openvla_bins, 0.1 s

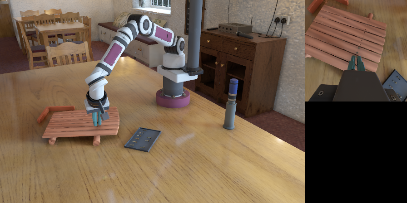R -218 83 1037, -15 61 78, 92 -20 33, 6. Camera 550, -1 -91 -41

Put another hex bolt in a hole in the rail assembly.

128 129 128 128 128 128 0
